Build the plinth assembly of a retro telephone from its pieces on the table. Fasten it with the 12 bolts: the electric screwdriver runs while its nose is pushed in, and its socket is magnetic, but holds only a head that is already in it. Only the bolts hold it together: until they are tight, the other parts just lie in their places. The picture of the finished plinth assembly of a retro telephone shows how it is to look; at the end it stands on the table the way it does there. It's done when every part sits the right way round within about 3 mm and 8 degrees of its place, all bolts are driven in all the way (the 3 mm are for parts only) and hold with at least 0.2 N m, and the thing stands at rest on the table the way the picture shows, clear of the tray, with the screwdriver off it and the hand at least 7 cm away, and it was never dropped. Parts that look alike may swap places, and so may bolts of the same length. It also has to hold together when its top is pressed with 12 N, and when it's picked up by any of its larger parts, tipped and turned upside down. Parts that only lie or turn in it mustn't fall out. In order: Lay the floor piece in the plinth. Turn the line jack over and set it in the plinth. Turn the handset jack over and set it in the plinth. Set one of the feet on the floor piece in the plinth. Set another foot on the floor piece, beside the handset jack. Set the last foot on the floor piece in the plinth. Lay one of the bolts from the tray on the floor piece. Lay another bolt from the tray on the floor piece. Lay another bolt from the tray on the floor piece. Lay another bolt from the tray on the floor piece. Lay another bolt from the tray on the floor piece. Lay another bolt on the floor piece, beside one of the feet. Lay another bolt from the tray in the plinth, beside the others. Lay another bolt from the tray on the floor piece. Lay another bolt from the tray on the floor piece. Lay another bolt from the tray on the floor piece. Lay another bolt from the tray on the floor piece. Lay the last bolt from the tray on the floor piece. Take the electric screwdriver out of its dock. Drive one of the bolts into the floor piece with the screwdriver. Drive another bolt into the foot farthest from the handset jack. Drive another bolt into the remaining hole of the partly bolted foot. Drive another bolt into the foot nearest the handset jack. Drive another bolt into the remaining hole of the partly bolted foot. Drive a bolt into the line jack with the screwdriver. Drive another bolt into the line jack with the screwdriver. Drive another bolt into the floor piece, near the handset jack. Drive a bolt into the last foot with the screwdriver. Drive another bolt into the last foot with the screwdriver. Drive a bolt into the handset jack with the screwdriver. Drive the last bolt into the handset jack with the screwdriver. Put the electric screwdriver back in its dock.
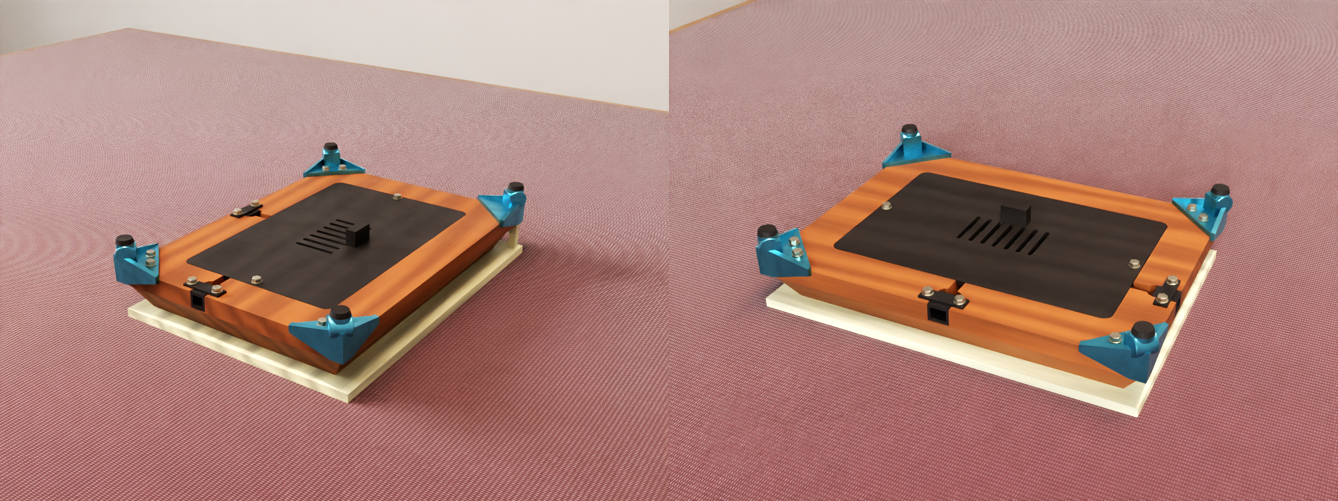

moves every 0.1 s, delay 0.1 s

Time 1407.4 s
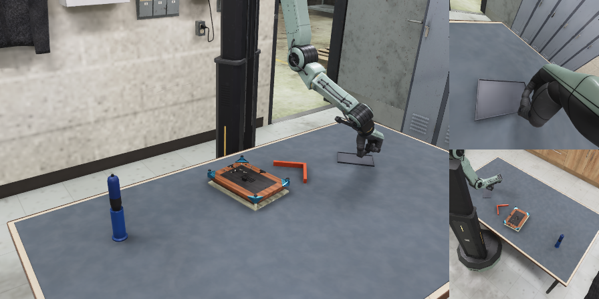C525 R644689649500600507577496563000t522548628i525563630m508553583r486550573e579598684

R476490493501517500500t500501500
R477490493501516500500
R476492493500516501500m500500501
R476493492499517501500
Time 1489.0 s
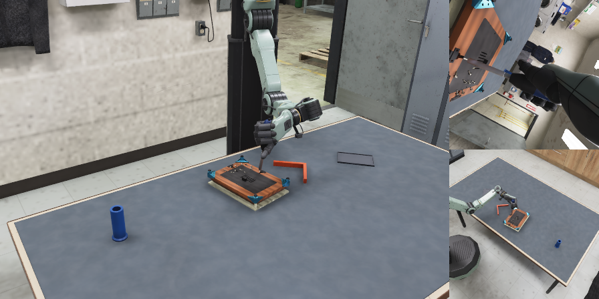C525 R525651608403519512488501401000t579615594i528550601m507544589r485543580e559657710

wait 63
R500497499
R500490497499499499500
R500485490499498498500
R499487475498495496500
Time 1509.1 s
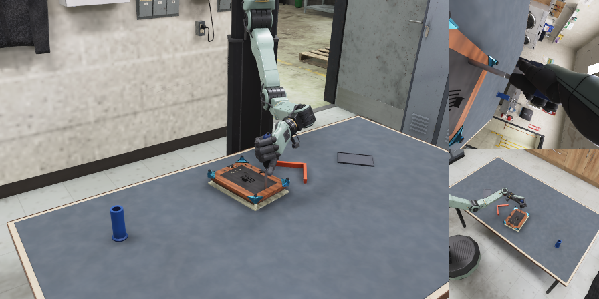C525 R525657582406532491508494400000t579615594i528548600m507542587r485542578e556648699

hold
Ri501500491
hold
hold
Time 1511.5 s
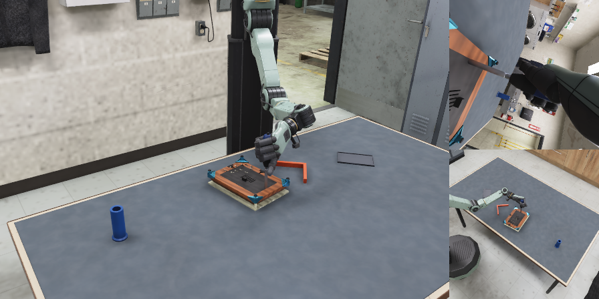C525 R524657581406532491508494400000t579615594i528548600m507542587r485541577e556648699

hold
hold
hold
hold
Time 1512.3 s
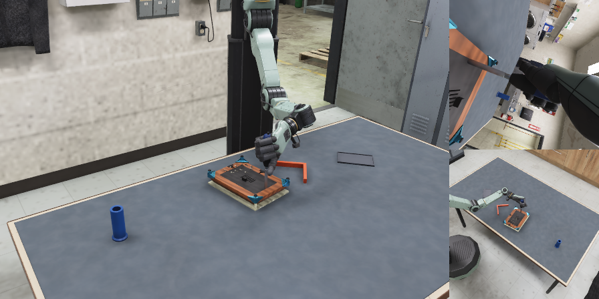C525 R525656581406531491508494400000t579615594i528548600m507542587r485541577e556648699

R498500503498500498500
R494501505496500495500
R491502508494500493500
R489503510492500491500
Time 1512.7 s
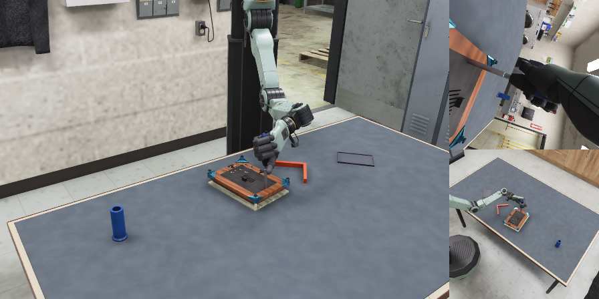C525 R523657583407535489507490401000t579615594i528548600m507542587r485541577e555649701

R489504510492500490500
R489505510492501490500
R489505510492501490500
R489506509492500490500i500500490
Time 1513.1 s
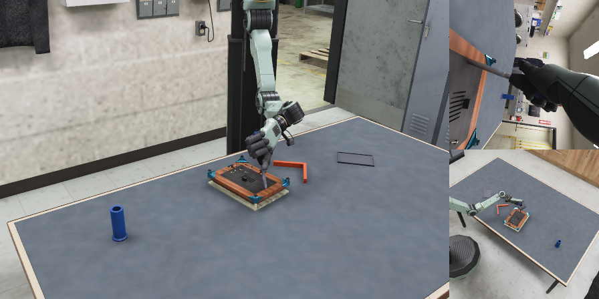C525 R519660587413546485504476403000t580615594i528548600m507542587r485541577e551655707

R490506508493500491500
R492505507494500493500
R494499505496500496500
R496491505499500497500
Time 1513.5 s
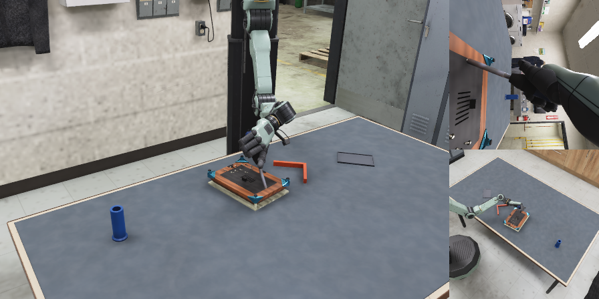C525 R515663590419554480501466406000t580615594i528548600m507542587r485541577e548660713

R494486510500502496500
R490484517500504494500
R486488526499507491500
R482494534498509487500
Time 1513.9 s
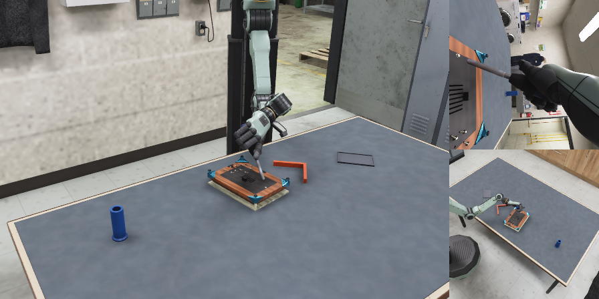C525 R512657595422560482495466406000t580615594i528548600m507542587r485541577e547661714

R481501538498510485500
R482507539499510485500
R483511540499511485500
R484513541499511485500
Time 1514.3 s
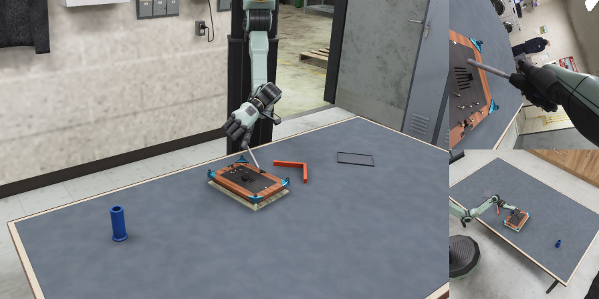C525 R504659612434575490475466409000t580615594i528548600m507542587r485541577e543665721

R485516541499511486500
R486518540499510486500
R488523539499510486500
R490527536499510486500
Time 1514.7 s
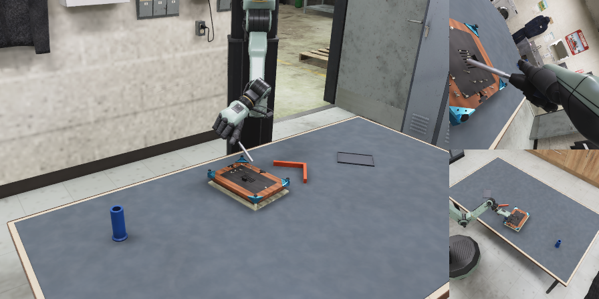C525 R498667630451587496456470415000t580615594i528548600m507542587r485541577e539670731

R493526526499508490500
R496522515500505494500
R499514506
R500505502
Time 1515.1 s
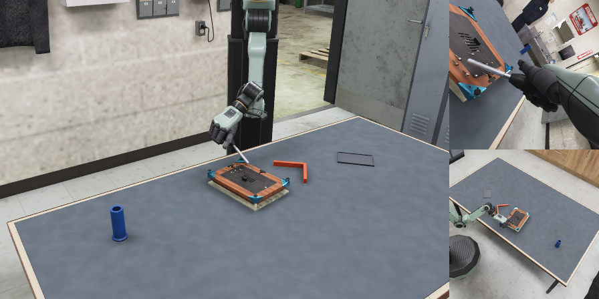C525 R496678640462592499444476421000t580615594i528548600m507542587r485541577e538674741

hold
hold
hold
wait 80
R500499500499500499500
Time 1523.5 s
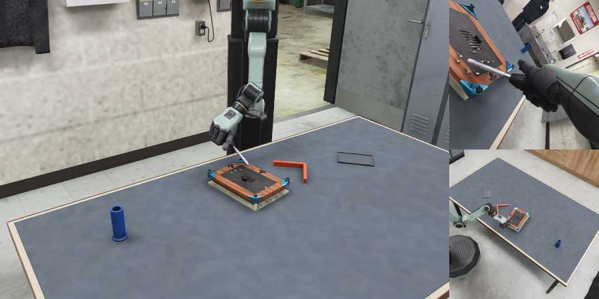C525 R496679640462592499444476421000t580615594i528548600m507542587r485541577e538674742

R502502498
R504506497499499499500
R504506496
R504504496
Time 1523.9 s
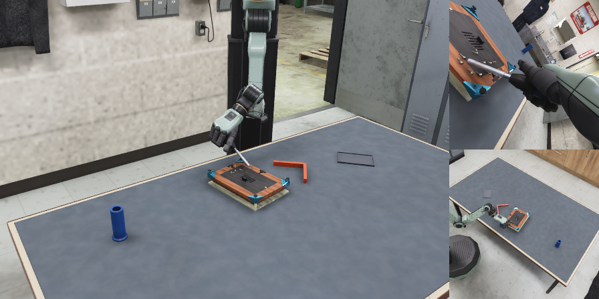C525 R497681639463593498444476420000t580615594i528548600m507542587r485541577e538674742

R504502496
R503500497
R504499497
R506500496
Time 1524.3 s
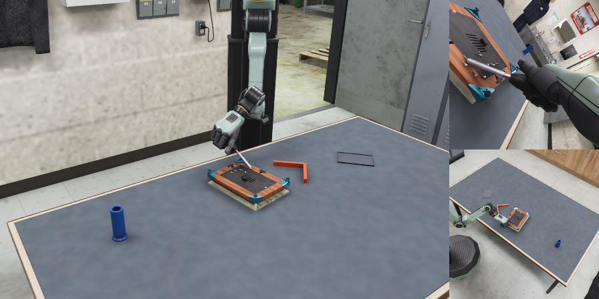C525 R499681638463593498444476420000t580615594i528548600m507542587r485541577e538674742

R507499494
R507499494
R507499494
R507498494
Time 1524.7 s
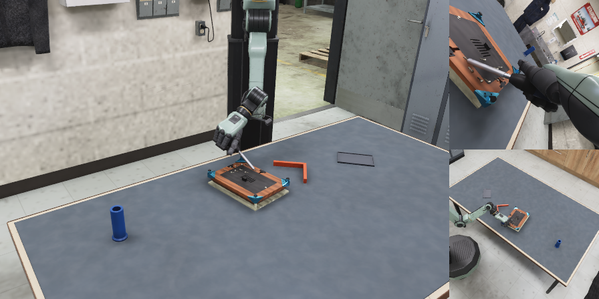C525 R502681635463593498445476420000t580615594i528548600m507542587r485541577e539674740

R507497494501500500500
R507496495501500501500
R506495496501500502500
R504494496502500502500
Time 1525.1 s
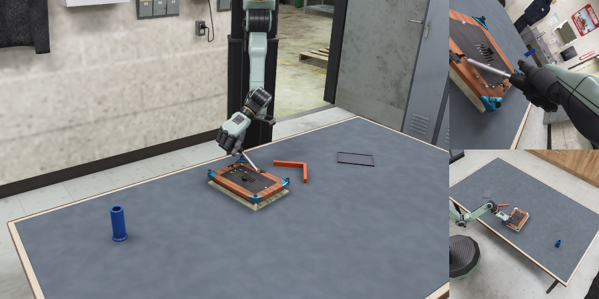C525 R505681633462592499445476420000t580615594i528548600m507542587r485541577e540673737

R504492496504500504500
R505489496506500506500
R506486495507500508500
R507485494507500509500
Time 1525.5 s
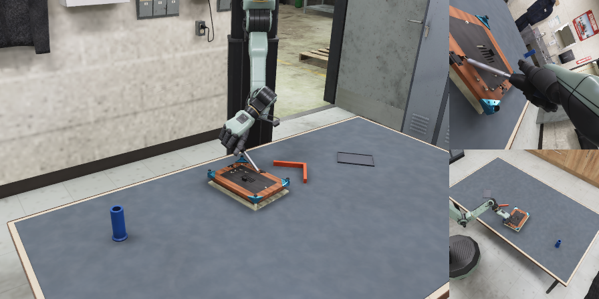C525 R506677631454589505447478419000t580615594i528548600m507542587r485541577e542671732

R509484493509500510500
R511483492510500511500
R512482490510500512500
R513481489511500512500
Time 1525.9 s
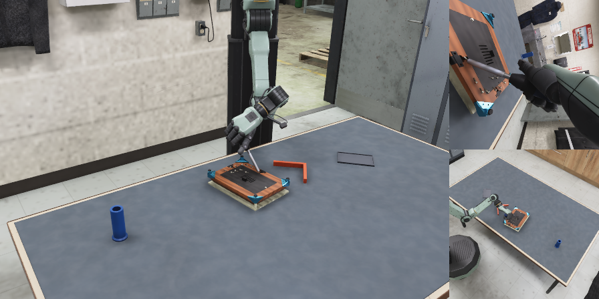C525 R509670629440578517450480416000t580615594i528548600m507542587r485541577e546667724

R515481487512500513500m500503491
R516482486512500513500
R515482486512500513500
R515482487511500513500
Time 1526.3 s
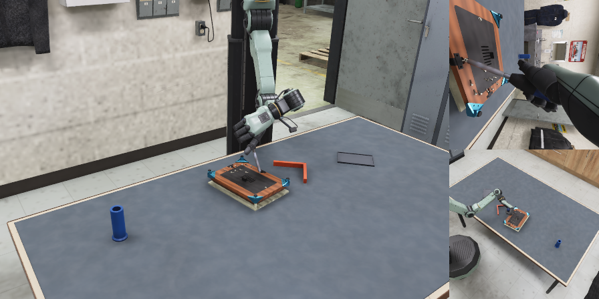C525 R515661623426560530453487413000t580615594i528547600m507541586r485541577e552660713

R516485486511499513500
R517487485512499513500
R517489485511499512500
R515491486510499511500
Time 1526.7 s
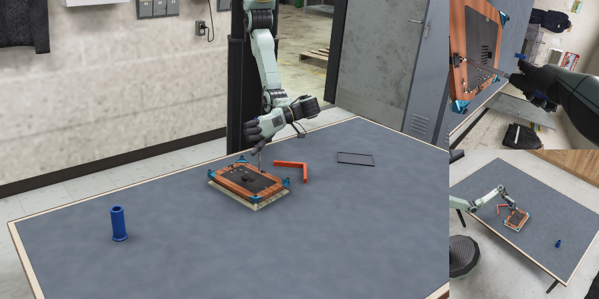C525 R521654618416537539456493411000t580615594i528547600m507541586r485541577e558652704

R512494489508499508500
R508496493505500505500
R504497497502500502500
hold
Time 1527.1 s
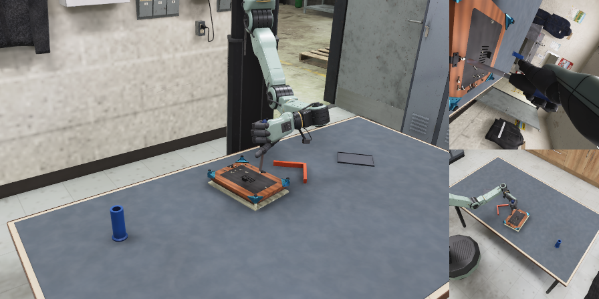C525 R526652614412522542456498410000t580615594i528547600m507541586r485541577e563645698

hold
hold
hold
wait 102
R501501499500500501500
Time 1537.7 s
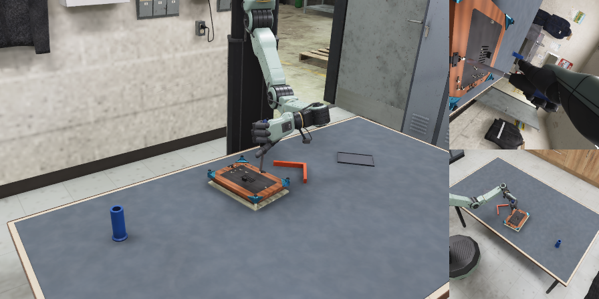C525 R526651613412522542457498410000t580615594i528547600m507541586r485541577e563645698

R503505498501500502500
R504507498502500503500
R502505499
R500503500
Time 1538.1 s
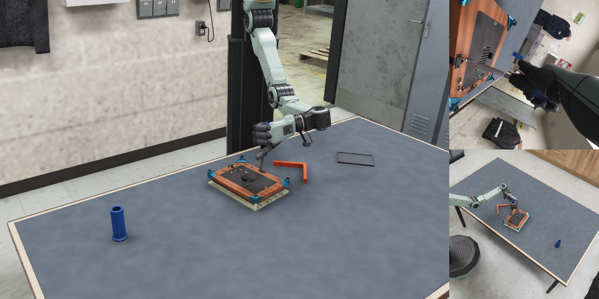C525 R527653613411518542457498410000t580615594i528547600m507541586r485541577e564644697

R499502501
R499503501
R499504501r500502495
R499505501
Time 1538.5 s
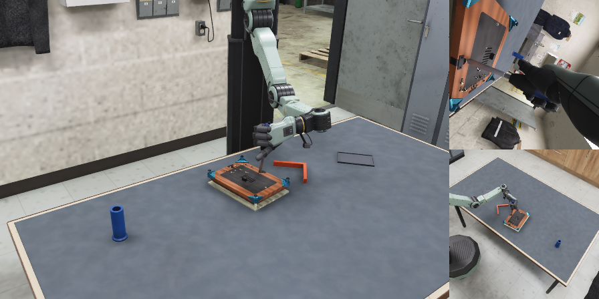C525 R527654613411518542457498410000t579615594i528547600m507541586r485541577e564644697

R499506501
hold
R499505501501500500500r500502495
R499504500
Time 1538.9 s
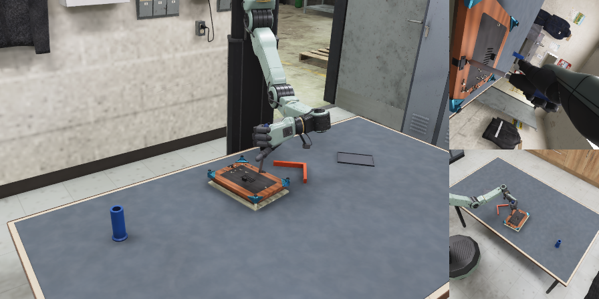C525 R527655613411519542457498410000t579616594i528547599m507541586r485541577e564644698

hold
R500502500
R501500499r500502494
R501497499
